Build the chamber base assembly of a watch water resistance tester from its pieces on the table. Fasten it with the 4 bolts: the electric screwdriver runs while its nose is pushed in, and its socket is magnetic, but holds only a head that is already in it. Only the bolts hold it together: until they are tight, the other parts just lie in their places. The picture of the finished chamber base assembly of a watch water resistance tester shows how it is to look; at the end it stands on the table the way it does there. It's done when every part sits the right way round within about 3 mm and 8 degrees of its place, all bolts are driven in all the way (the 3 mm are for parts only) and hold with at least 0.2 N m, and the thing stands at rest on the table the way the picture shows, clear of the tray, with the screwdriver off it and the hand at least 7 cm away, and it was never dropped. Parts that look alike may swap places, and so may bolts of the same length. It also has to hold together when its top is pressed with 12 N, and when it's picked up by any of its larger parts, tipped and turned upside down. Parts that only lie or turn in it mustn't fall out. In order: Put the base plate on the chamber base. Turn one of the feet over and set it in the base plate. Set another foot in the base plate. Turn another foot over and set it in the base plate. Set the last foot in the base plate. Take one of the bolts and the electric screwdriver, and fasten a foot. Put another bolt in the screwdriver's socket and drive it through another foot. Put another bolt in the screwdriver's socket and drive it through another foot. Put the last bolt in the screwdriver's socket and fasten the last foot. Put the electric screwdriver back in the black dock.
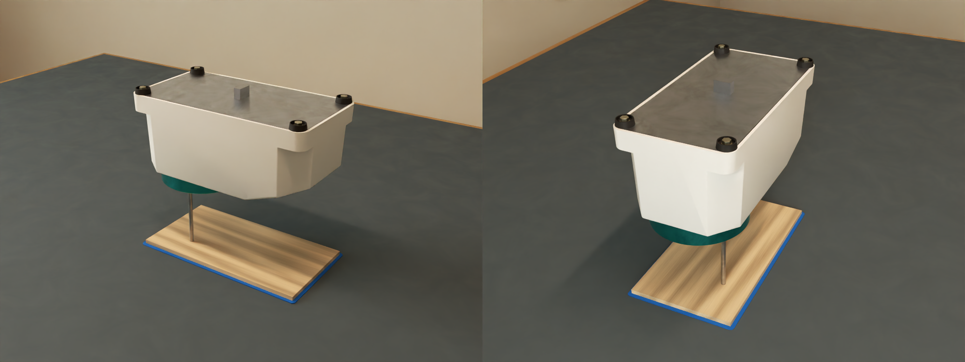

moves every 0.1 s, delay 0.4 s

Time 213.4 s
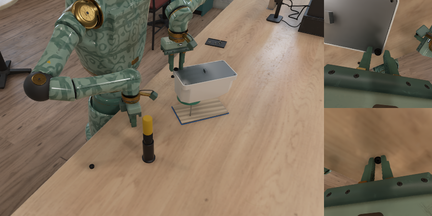C542 R474697447500600502530502405016e408631420 L517649473500600500406499466028e540595541

R528461504500484500500 L513493524500494500500
R531460503500482500500 L515496526500491500500
R533460501500482500500 L515498523500490500500
R534459500500481499500 L510500517501490500500
R535459500499480499500 L506500512501491500500
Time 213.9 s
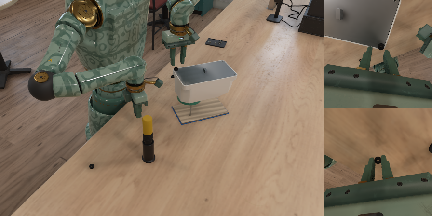C542 R479685447500600502539501408016e415629418 L518644475500600500407499464028e542591545

R535461501499480499500 L502500506
R535464503500480500500 L501500503
R537467504500480499500
R538469504499480499500
R534476504499481499500
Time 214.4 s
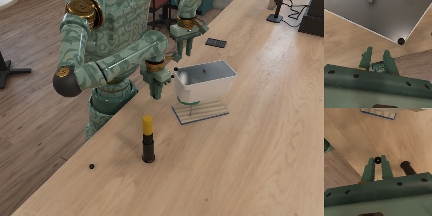C542 R498661448500600502571501430016e435622416 L525643487500600499415500448028e549588555

R528484504500484499500
R518498502500489499500
R511508500500494499500 L499499500
R505512499
R501510499
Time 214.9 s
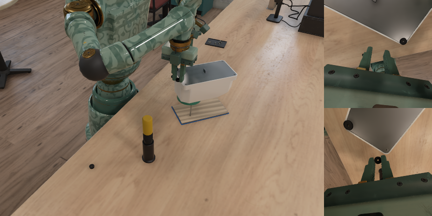C542 R518644450500600501592501461016e456609420 L525643488500600500415500447028e550588555

R500507499
R499505500
R499503500
hold
hold
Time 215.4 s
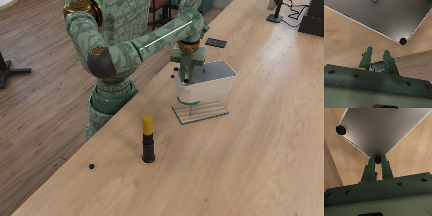C542 R524647450500600502596500471016e460610422 L525643487500600500415500447028e550588555

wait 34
R499500501
R499501501
R499502501
R499501500500500500515
R499500500499500500512
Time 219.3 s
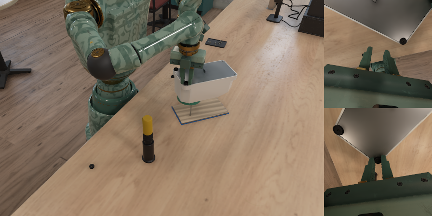C542 R524648450500600502596500471016e459611421 L525643487500600500415500447028e550588555

hold
hold
hold
hold
hold
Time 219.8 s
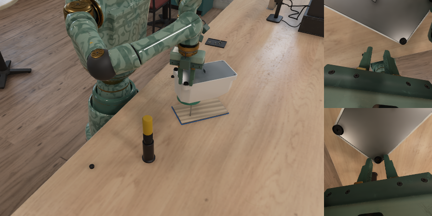C542 R524649450500600501596500471028e459612421 L525643487500600500415500447028e550588555

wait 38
R499493500
R499485500
R494484497502500499500
R487489492504500499500
R478495483506500498500
R470499475508500498500
R463502471509500497500
